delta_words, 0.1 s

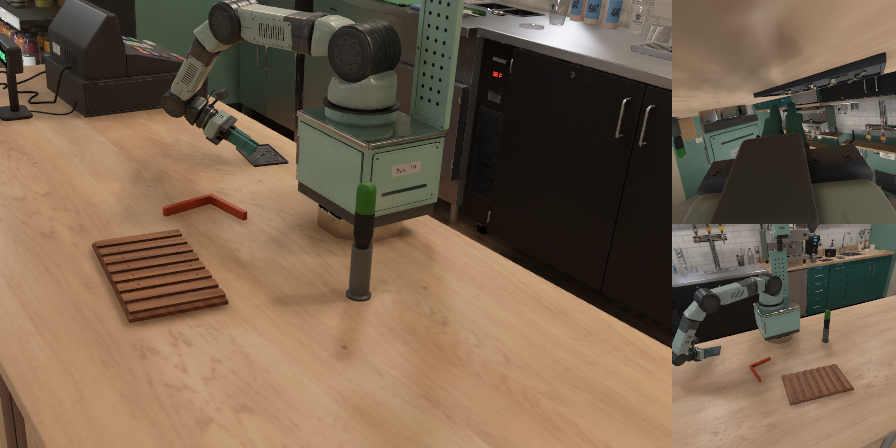R -181 696 1997, 87 47 -17, 19 0 98, 10. Camera 736, 2 41 91, 100 -6 0

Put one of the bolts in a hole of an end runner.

R right 20 down 5 near 4 tipaway 0
